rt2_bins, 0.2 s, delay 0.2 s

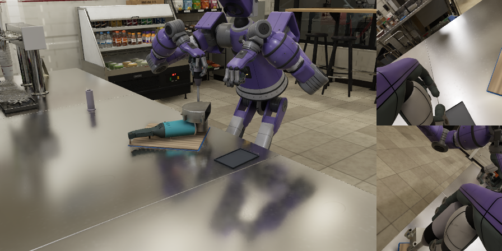R 371 -48 258, -3 5 -100, 2 100 5, 29, tips 11 23 124, 24 65 125, 8 68 126, -10 43 55. L 509 230 259, 0 -1 -100, -98 18 0, 7, tips 17 -31 107, 18 -63 108, 6 -43 74, -10 -40 66. Base. Camera 1578 892 572, -72 -60 -34, -63 77 -2

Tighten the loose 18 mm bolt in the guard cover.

0 128 128 128 128 128 128 217 128 128 128 128 128 128 128 128 128 128 128 128 128 128 128 128 128 128 236 128 128 128 128 128 128 128 128 128 128 128 128 128 128 128
